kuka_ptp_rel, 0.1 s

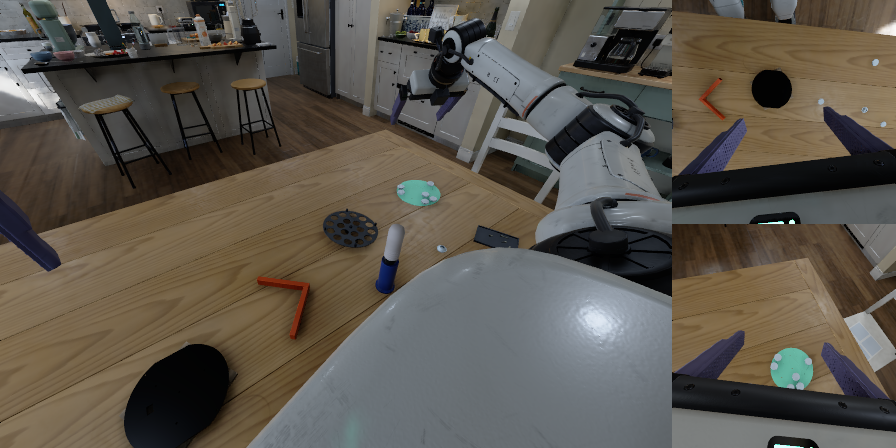R joints 58 86 -39 67 -115 70 20, 463 -790 280, 45 -45 -77, -66 -75 4, 128. L joints 120 21 -88 84 -63 104 -112, 435 72 369, 0 0 -100, 0 100 0, 128. Torso joints 334. Base. Head -48 42. Camera 126 -62 550, 50 -55 -67, -74 -67 0

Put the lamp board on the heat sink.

R: PTP_REL {A1 -0.54, A2 0.33, A3 -0.29, A4 0.30, A5 0.42, A6 -0.58, A7 0.38}
